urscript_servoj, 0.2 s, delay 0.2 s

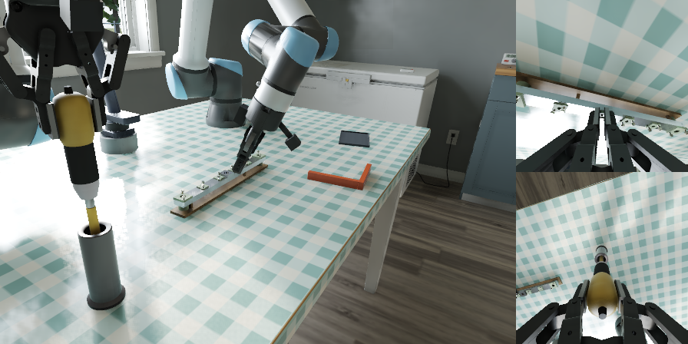R joints -14 -11 114 103 90 1, 484 -387 251, 0 0 -100, -26 -97 0, 36. L joints 26 24 106 113 72 -134, 421 11 57, -37 -15 -91, 37 -93 0, 6. Camera 843 -585 342, -49 78 -39, 84 54 3
servoj([-0.2422, -0.1847, 1.9848, 1.7957, 1.5720, 0.0225]) # right
rq_move(147) # right
servoj([0.4593, 0.4117, 1.8433, 1.9675, 1.2641, -2.3443]) # left
rq_move(238) # left

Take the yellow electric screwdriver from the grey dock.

servoj([-0.2346, -0.2094, 1.8236, 1.6108, 1.5721, -0.0047]) # right
rq_move(182) # right
servoj([0.4572, 0.4117, 1.8505, 1.9787, 1.2636, -2.3446]) # left
rq_move(255) # left
